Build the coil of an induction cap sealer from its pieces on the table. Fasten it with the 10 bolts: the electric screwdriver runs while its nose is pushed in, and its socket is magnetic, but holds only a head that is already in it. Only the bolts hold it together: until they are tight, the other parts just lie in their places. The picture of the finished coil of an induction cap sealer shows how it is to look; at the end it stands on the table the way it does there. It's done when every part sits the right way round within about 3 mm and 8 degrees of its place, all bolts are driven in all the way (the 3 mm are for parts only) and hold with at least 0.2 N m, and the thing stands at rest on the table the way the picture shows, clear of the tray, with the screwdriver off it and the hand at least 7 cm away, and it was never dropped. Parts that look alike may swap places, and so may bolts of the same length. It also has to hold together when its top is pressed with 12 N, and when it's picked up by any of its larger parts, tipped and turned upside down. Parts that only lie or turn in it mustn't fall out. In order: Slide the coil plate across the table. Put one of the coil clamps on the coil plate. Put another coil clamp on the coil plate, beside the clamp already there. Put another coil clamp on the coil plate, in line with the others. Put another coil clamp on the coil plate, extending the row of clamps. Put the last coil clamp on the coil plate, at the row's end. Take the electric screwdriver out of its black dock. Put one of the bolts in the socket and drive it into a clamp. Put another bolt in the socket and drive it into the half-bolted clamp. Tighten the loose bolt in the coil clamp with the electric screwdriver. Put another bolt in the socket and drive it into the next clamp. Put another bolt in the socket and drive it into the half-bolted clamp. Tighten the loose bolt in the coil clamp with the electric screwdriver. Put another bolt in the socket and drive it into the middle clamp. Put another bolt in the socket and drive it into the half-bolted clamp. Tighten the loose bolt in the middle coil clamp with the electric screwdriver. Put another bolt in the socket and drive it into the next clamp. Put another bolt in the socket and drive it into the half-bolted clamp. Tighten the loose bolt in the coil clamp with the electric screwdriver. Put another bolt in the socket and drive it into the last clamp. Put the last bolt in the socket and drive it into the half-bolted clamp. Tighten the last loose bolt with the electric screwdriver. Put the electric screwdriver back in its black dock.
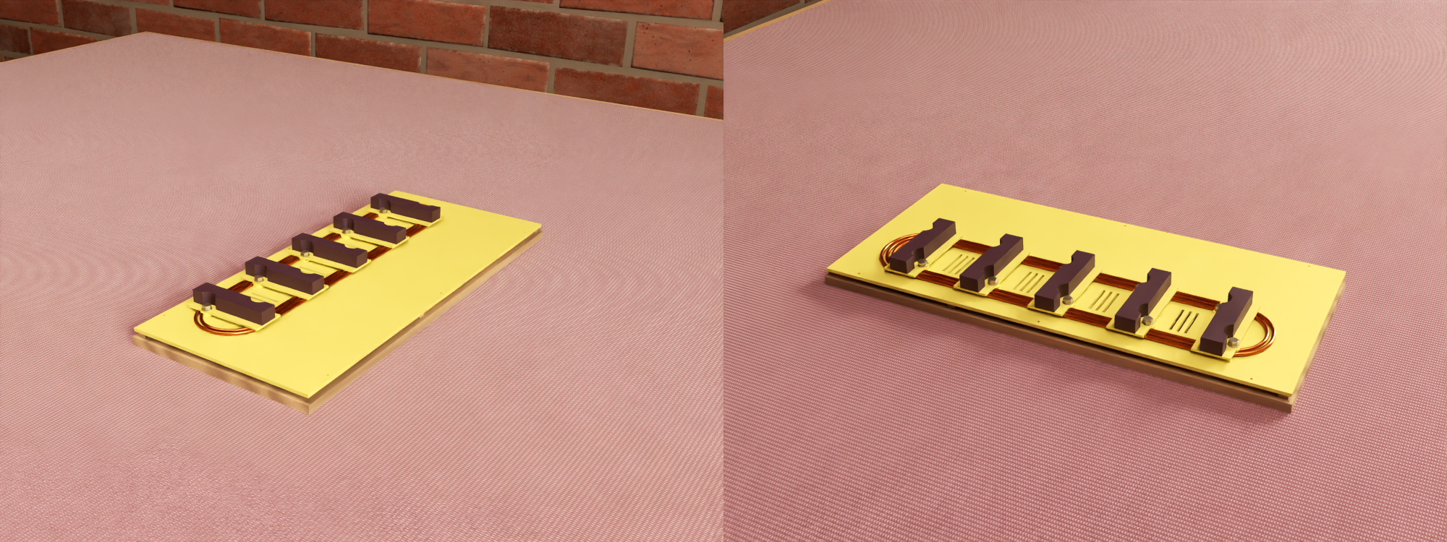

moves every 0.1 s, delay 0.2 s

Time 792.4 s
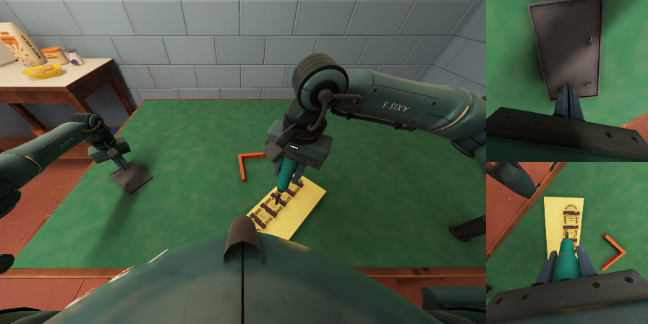C548 R529577307499600501414499550035e603537299 L384627356500600500419500442002e390559282 E500548

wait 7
R496498501 L501498500
R489495504 L501490500
R481491507 L505482498500499498500
R472487511500499500500e472487515 L513480495500497495500
R465485513e467476514 L525485490499493490500e490496489
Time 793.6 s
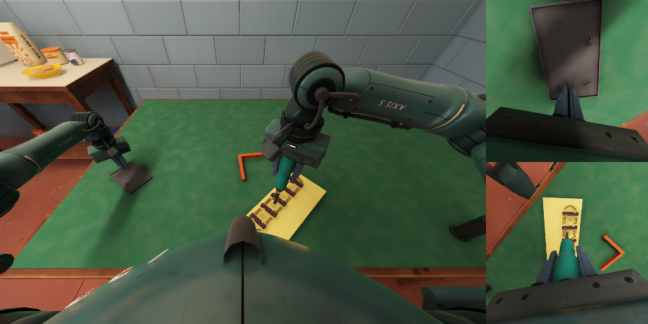C548 R527577308499600500414499550035e601536301 L384625356500600500419500442002e389558282 E500548

R463484513 L539492486499490485500
R465485513 L548496482498488482500
R471485511 L550493483497488481500
R478490508 L551495482496488480500
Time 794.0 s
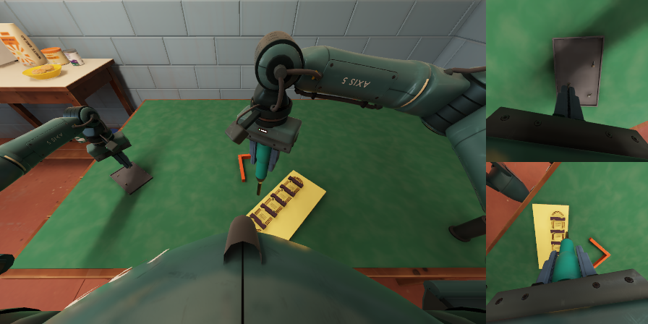C548 R514571313500600500413500550035e588529307 L395620352514599500425510435002e385557277 E500548

R485493506 L552496481495488480500
R491496504 L552495481494488480500
L552494482493488480500
L550493482493489481500
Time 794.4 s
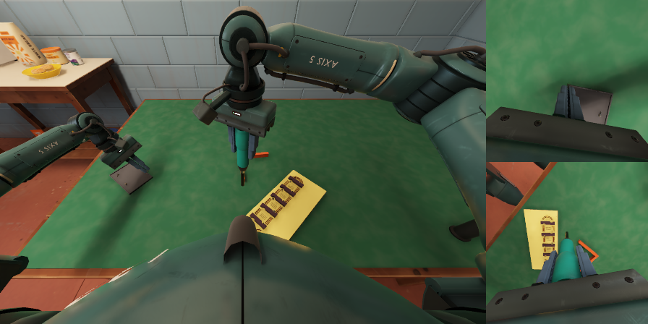C548 R503566317499600500413499550035e577526309 L416617344541591500443525422002e382559270 E500548

L551493482492490480500
R500499499500500499500 L550493483492491480500
L550493483491491480500
R500499500 L548493482490492481500
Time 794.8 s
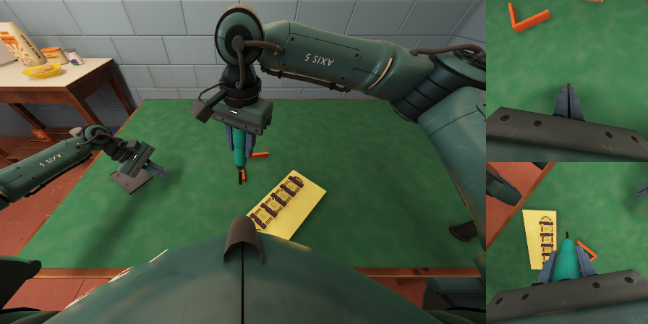C548 R503566318499600501413499550035e576526310 L438614336565576500465529411002e381563265 E500548

L549493482489492480500e503512494
L548493482489493481500
L547492482489494481500
L548492482489495481500
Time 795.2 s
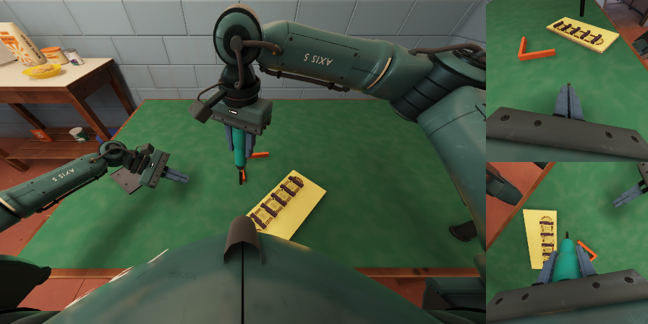C548 R503566318500600500413500550035e576525310 L460611328584554499485523404002e382568262 E500548

L548493483489496482500
L546495485490497484500
L543498489492498487500
L538500493495499492500
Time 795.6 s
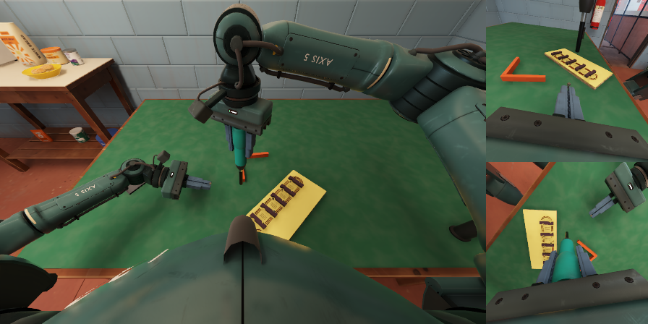C548 R503566318500600500413500550035e576525310 L481608321596529499497508400002e386577261 E500548

L534502496498499496500
L528502498
L519503500500500500500
L511502501
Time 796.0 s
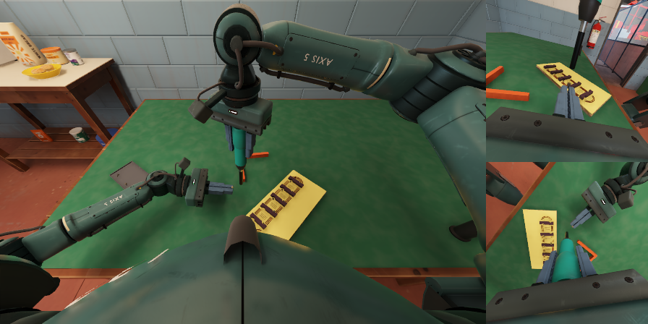C548 R503566318500600500413500550035e576525310 L498608317599516500500500400002e394586263 E500548

hold
hold
hold
hold
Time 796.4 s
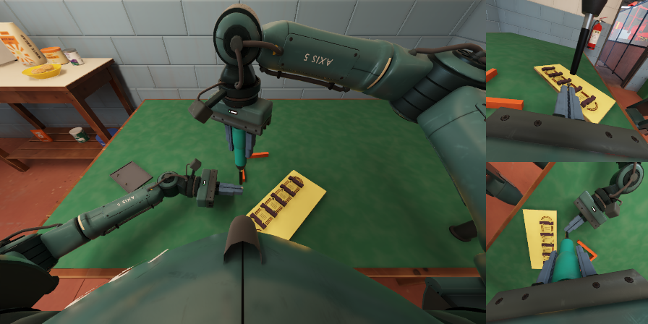C548 R503566318500600500413500550035e576525310 L504608317599516500500500400002e397588265 E500548

hold
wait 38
R500500500
R501502500
R501504500
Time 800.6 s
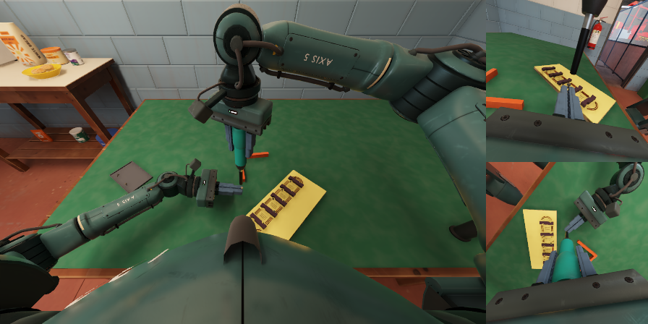C548 R503566318500600500413500550035e576525310 L504608317599516500500500400002e397588265 E500548

R501506500
R502508501
R501508501
R500506500
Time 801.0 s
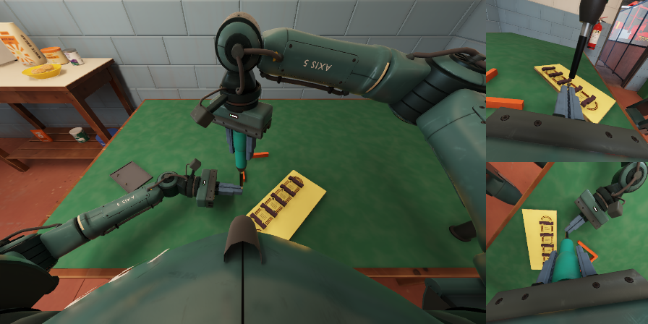C548 R503569318500600500413500550035e577527310 L504608317599516500500500400002e397588265 E500548

R500504500
R500503500
R500503500
R500504500
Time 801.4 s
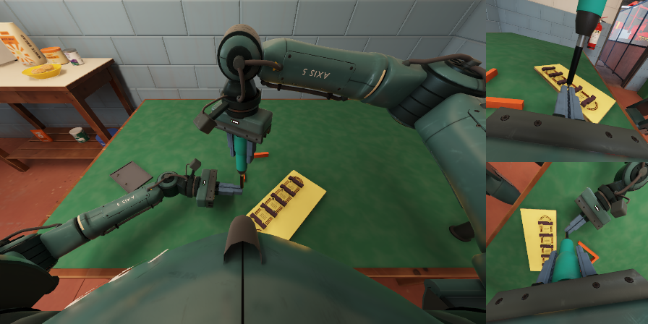C548 R503571318500600501413500550035e577528310 L504608317599516500500500400002e397588265 E500548

R500504500
R500505500
R500505500
R500505500
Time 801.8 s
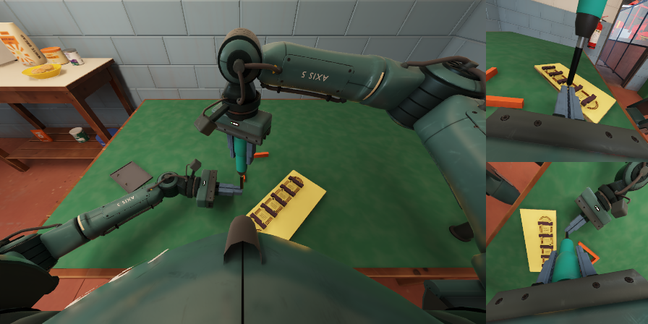C548 R503572318500600500413500550035e577529310 L504609317599516500500500400002e397588265 E500548

hold
R500504500
L501497500500500497500
L501497500500500494500
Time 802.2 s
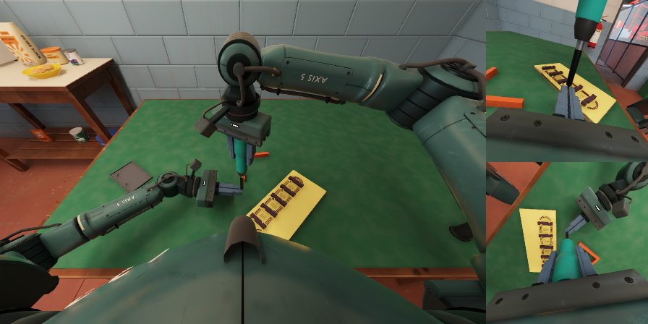C548 R503573318500600500413500550035e577529310 L504609317599517500500500400002e397588265 E500548

L501498500500500493509
L501498499500500493500
L501498500500500493509
L501498500500500493500
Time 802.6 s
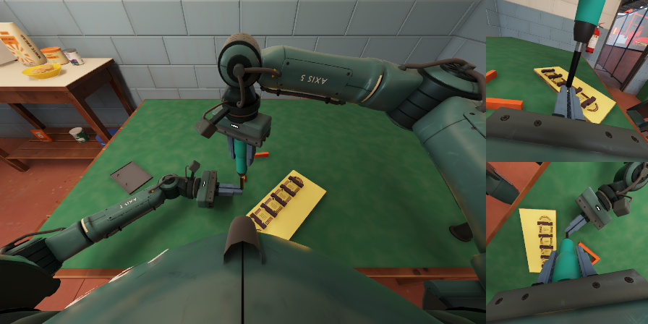C548 R503574318500600501413500550035e577530310 L504609318600510500500500400003e399590263 E500548

hold
hold
hold
hold
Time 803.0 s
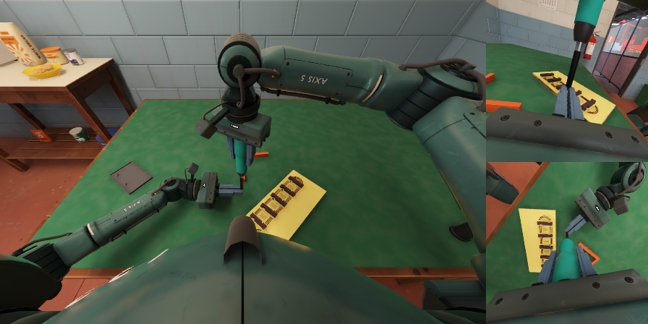C548 R503574318500600501413500550035e577529310 L504609318600503499499500400003e401593262 E500548

Re500509501 Le509513489
hold
hold
L500498500
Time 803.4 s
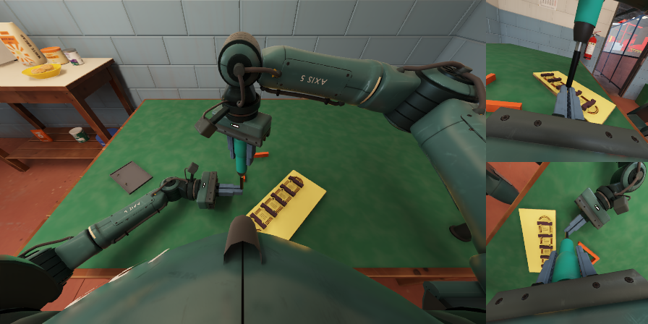C548 R503573318500600500413500550035e577531310 L504608317600503499499500400003e403595260 E500548

R500502499
hold
hold
hold
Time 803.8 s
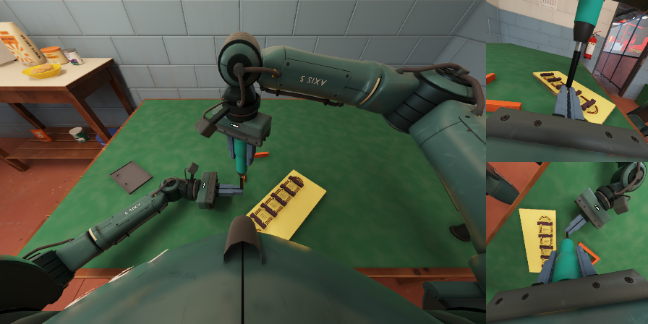C548 R503573318500600501413500550035e577531310 L504608317600503499499500400003e404596259 E500548

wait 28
L500499500500500499514
L500499500500500499507
hold
hold
R500500500
